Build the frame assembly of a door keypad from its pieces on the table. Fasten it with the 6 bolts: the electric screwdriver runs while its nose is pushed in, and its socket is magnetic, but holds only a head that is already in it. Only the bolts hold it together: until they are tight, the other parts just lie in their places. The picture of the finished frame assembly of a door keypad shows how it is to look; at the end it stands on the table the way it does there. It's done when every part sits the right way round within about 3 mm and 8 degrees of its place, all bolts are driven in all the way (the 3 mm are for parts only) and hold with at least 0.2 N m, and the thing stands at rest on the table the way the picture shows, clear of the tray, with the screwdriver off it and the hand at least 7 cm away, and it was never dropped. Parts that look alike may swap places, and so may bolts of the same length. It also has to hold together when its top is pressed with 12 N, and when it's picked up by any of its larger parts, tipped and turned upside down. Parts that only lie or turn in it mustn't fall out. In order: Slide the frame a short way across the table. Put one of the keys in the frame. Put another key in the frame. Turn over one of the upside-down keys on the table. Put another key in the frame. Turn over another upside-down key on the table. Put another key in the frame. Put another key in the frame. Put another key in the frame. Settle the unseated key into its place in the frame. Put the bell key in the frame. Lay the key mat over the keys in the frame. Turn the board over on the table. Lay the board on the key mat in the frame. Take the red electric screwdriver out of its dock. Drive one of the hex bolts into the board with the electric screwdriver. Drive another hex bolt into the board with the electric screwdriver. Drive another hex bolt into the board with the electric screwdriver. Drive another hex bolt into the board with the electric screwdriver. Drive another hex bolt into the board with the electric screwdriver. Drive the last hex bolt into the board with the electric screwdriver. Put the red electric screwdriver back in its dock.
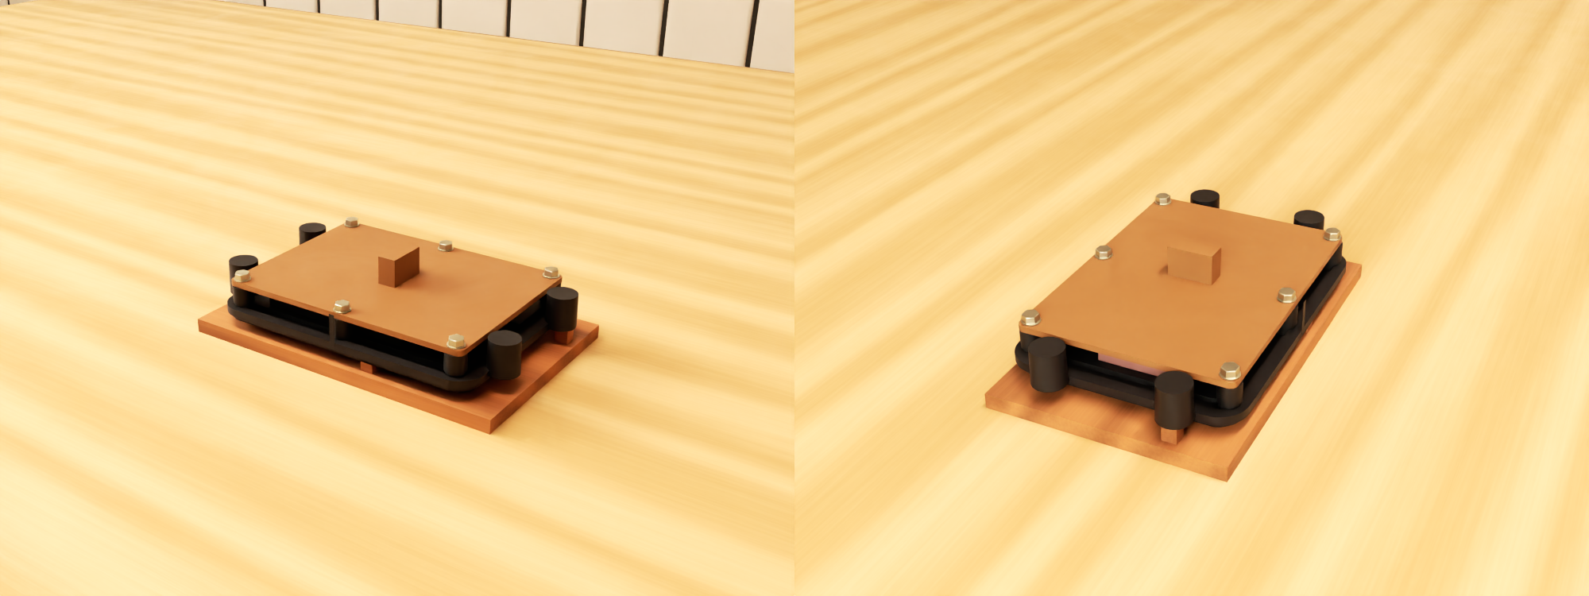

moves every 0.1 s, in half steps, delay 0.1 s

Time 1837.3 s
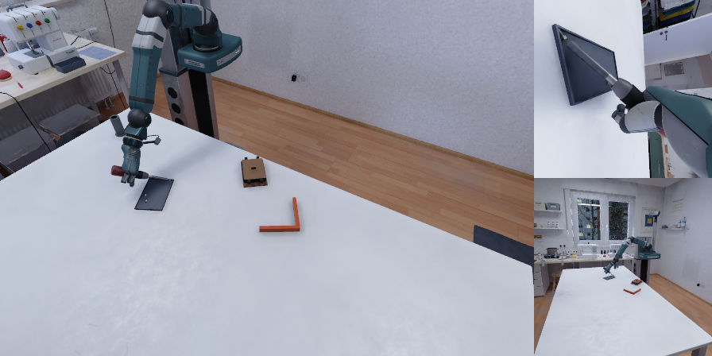C545 R379685427449584480529495405000t535565602i520540565m506540564e412575521

hold
hold
hold
hold
hold
Ri501509494
hold
hold
hold
hold
hold
Rm500505497
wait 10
Rm499504496
hold
hold
hold
hold
Rm501505496
hold
hold
hold
hold
hold
hold
hold
Ri501509494
R504500501504500499500
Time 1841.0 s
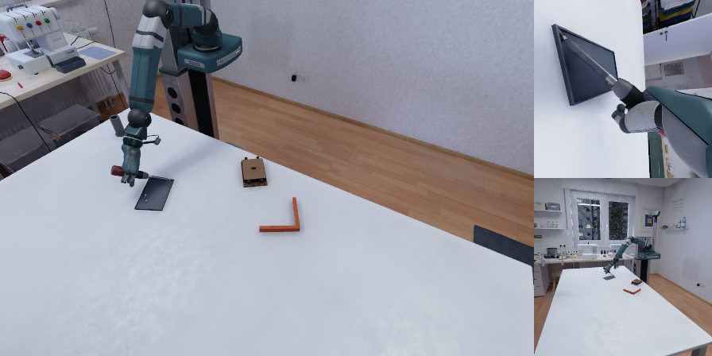C545 R379685427449584480529495405000t535565602i520540565m505540564e412575521

R507502502508498497500
R509502501
R508502499501500497500
R509500501
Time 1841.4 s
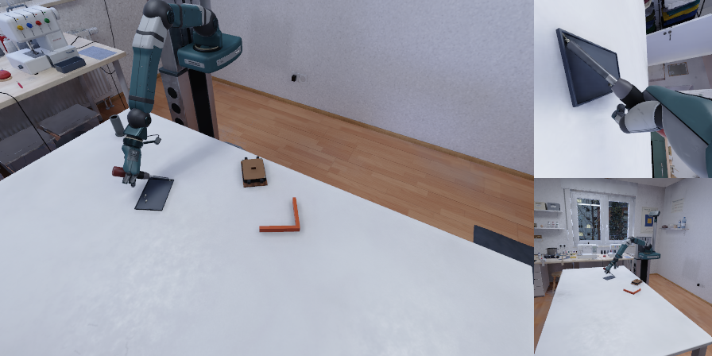C545 R380685428450585483530498405000t535565602i520540565m505540564e413575521

R507500502
R504500501
R504504501
hold
